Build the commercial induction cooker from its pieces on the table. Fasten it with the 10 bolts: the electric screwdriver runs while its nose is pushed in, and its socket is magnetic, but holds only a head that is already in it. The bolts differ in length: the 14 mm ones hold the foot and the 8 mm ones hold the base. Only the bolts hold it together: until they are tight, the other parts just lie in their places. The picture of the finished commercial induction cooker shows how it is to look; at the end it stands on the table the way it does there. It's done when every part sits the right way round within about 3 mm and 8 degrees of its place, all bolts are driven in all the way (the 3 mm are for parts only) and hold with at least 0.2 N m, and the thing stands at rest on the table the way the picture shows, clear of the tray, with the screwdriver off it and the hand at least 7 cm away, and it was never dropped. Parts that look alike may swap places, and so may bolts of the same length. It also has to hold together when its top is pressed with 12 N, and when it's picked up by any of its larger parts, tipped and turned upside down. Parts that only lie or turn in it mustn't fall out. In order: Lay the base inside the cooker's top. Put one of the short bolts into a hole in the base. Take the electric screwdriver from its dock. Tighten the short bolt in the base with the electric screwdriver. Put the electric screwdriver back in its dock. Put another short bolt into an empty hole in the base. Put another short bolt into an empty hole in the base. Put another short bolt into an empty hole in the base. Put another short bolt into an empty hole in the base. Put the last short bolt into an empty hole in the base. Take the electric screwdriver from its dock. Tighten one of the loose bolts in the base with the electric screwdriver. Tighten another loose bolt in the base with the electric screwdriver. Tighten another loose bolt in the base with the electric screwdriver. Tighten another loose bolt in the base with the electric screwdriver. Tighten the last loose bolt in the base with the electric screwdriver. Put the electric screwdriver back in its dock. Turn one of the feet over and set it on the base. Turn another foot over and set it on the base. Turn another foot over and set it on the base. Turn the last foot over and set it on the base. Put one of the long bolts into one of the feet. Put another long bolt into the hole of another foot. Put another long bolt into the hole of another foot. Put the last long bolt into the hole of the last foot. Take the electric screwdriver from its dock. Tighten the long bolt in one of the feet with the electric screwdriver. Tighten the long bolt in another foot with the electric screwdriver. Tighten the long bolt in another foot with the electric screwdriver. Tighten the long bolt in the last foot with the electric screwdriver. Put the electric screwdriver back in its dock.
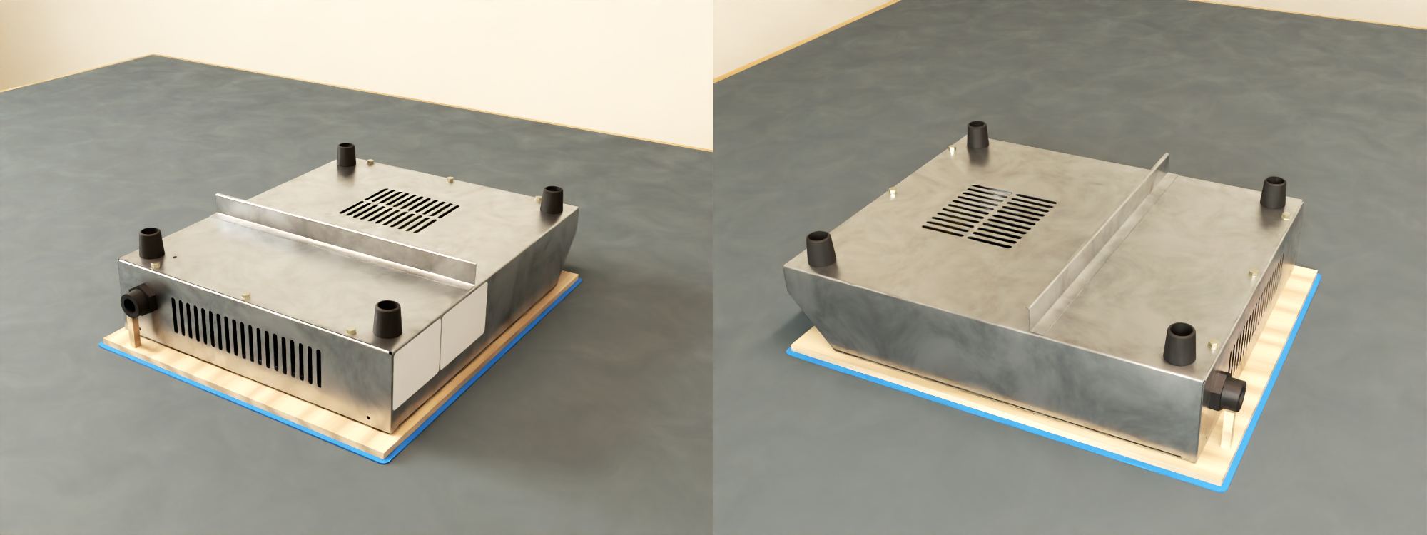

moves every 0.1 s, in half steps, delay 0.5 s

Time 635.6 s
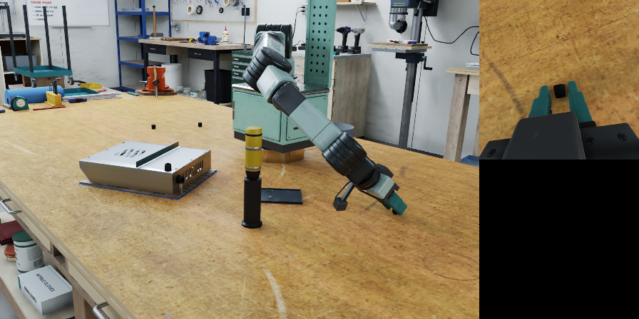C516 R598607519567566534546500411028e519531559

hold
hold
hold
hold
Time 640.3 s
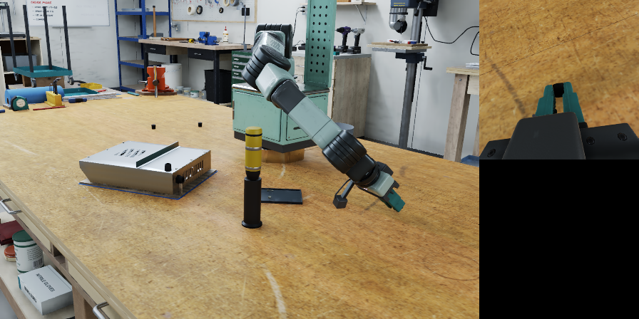C516 R598605519566567534545500411015e518529559

R415476551513524536500
R415480551513524536500
R415484551513522536500
R416488548511522537500
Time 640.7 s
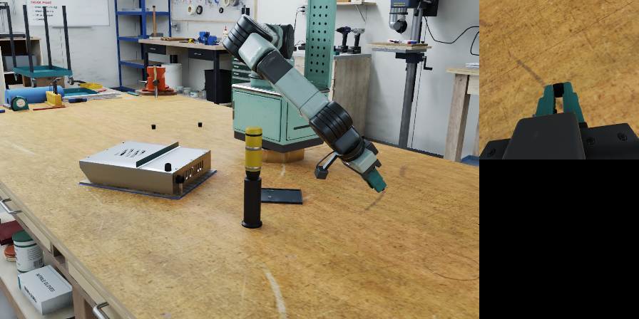C516 R585595526559575530535510407015e506511560

R417488547511522537500
R417490547511522537500
R416492548511524537500
R416494548511524537500
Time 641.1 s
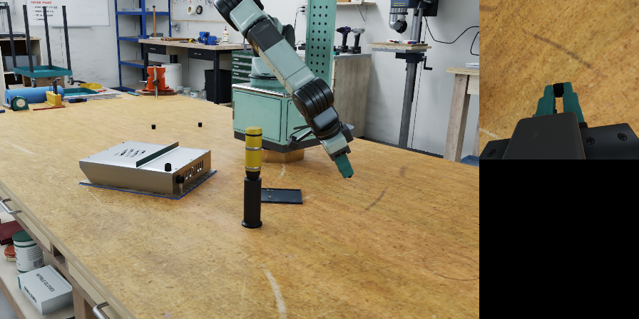C516 R568590537543586528514524404015e500490566

R417494547513522536500
R417494547513522536500
R417494547511524537500
R419494548510524535500
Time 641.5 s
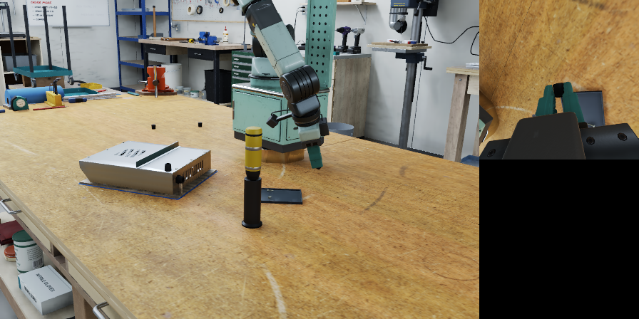C516 R550588547525592529491532406015e502474572

R417496550510522535500
R417498552511522537500
R413500555511524537500
R413498551513524536500
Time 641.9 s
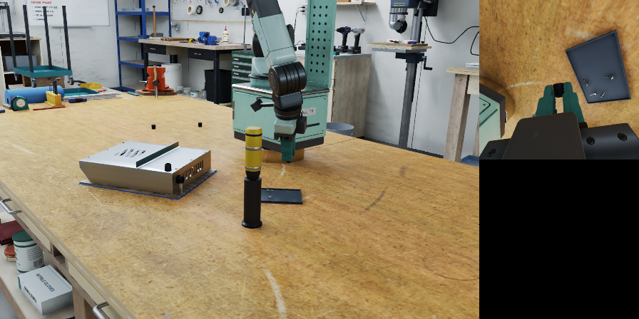C516 R532587557506594534466534412015e507465576

R410498550513522536500
R410500550511522537500
R414502549510522535500
R417502550510522535500
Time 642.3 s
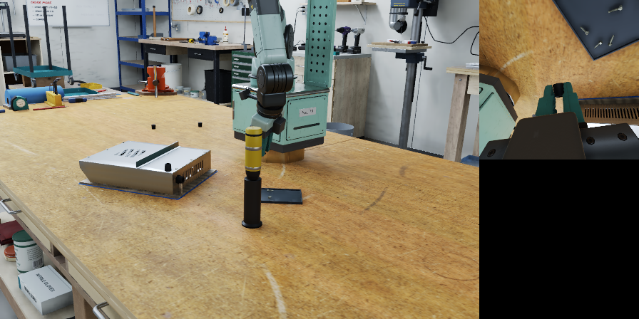C516 R515586568488590541443528422015e511460579

R423504548510520533500
R434506539508518527500
R446508532506514521500
R463506521504508512500
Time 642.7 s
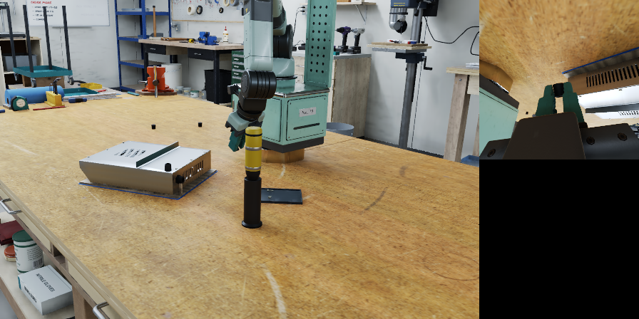C516 R496586578474582551425517436015e513461577

R477506513503504508500
R489504506
R497502502
hold
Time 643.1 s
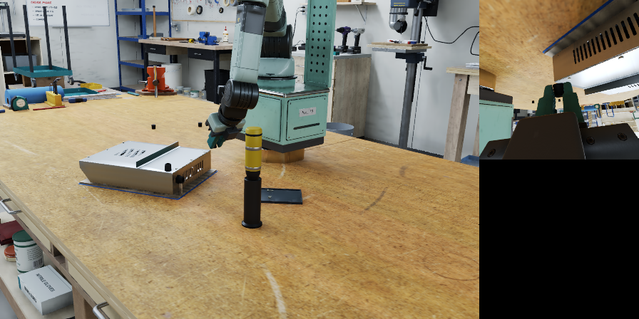C516 R481587587466572561415504448015e513466574

hold
hold
hold
hold
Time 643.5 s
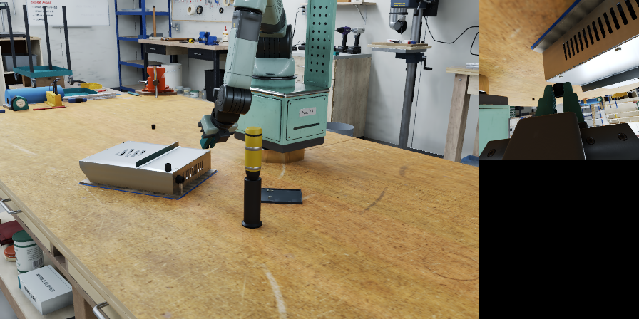C516 R477588590464569563413500450015e512470572

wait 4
R497502505
R494506512
R491508517
R488508517
R488508517
R490510516
R493506511
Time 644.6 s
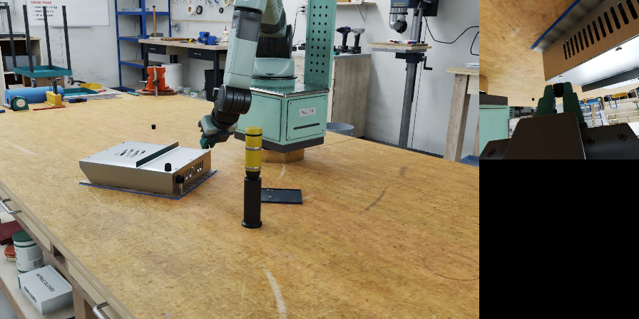C516 R477588591464569563413501450015e512470572

R497504505
hold
R500500500
hold
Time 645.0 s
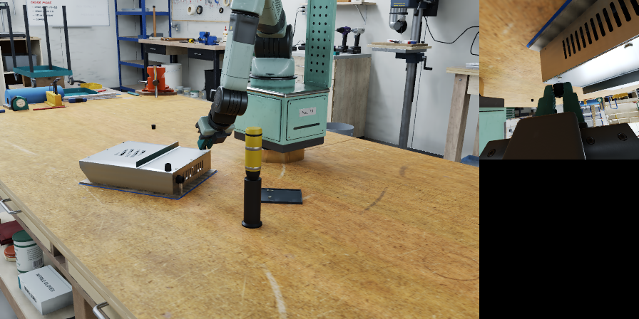C516 R475590594464569563413501450015e511471571

hold
hold
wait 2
R500502500
hold
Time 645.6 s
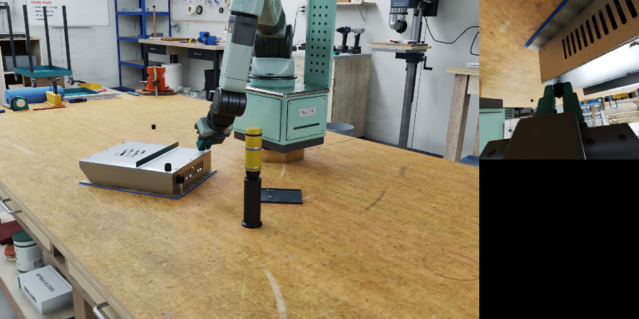C516 R474591595464569563413501450015e511471571

R500504500
hold
R502502499
R502502499
hold
R500500500
hold
